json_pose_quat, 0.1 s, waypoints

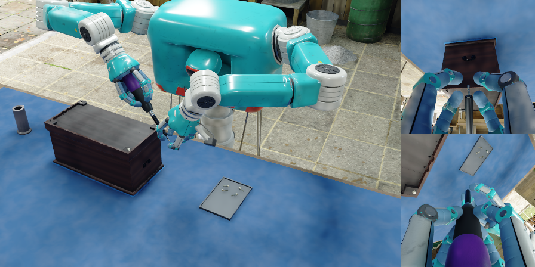R 471 -11 280, 10 64 -76, 23 73 65, 22, tips 0 -18 122, 18 0 122, 0 18 122, -18 0 122. L 485 77 191, -11 -51 -85, 82 44 -37, 24, tips 0 19 123, 18 0 123, 0 -18 123, -19 0 123. Base. Camera 1286 547 837, -75 -36 -56, -43 90 0
{"right": {"position": [0.471, -0.011, 0.280], "rotation": [0.007, 0.125, 0.929, 0.348], "gripper": 0.022, "thumb": [0.000, -0.018, 0.122], "index": [0.018, 0.000, 0.122], "middle": [0.000, 0.018, 0.122], "ring": [-0.018, 0.000, 0.122]}, "left": {"position": [0.485, 0.077, 0.191], "rotation": [0.075, 0.459, 0.847, -0.259], "gripper": 0.024, "thumb": [0.000, 0.019, 0.123], "index": [0.018, 0.000, 0.123], "middle": [0.000, -0.018, 0.123], "ring": [-0.019, 0.000, 0.123]}, "base": [0.000, 0.000, 0.000]}

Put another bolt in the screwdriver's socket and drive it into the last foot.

{"right": {"position": [0.470, -0.018, 0.288], "gripper": 0.008, "thumb": [0.000, 0.006, 0.107], "index": [-0.016, -0.006, 0.097], "middle": [0.001, -0.013, 0.100], "ring": [0.015, -0.006, 0.097]}, "left": {"position": [0.486, 0.087, 0.191], "rotation": [0.075, 0.460, 0.846, -0.259]}}
